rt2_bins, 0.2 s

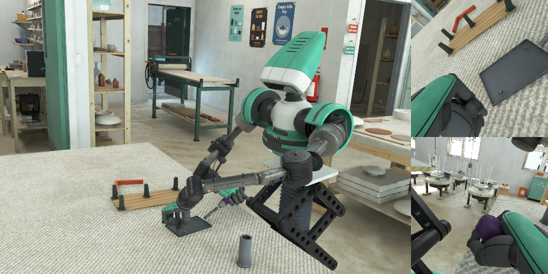R 273 14 39, -53 28 -80, -4 93 36, 0, tips 35 63 103, 19 35 71, 6 36 68, -9 33 63, -22 32 60. L 610 99 37, 0 1 -100, -14 99 1, 0, tips 21 -44 81, 18 -48 124, 6 -43 74, -10 -40 66, -22 -39 60. Base. Camera 1144 1165 686, -49 -84 -25, -87 49 5

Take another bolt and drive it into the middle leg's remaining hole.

0 141 129 136 114 137 137 255 128 128 128 128 128 128 128 128 128 128 128 128 128 128 128 128 128 128 128 128 128 255 128 128 128 128 128 128 128 128 128 128 128 128 128 128 128 128 128 128
